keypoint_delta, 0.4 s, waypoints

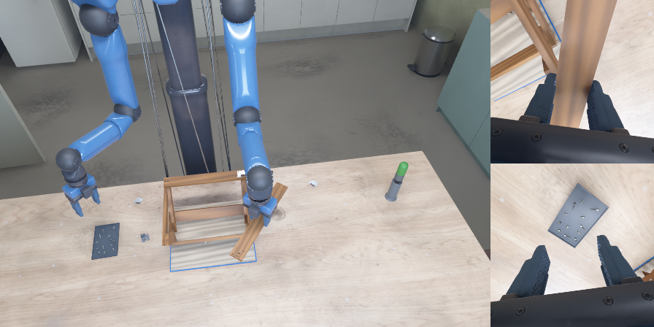R -589 1090 796, -4 100 -9, 58 9 81, 62. L 20 1043 703, 1 100 8, 86 3 -51, 41. Base. Camera 2051, -2 74 67, 100 3 0

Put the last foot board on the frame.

R500500500 L407492484472500477527501503 B500500500
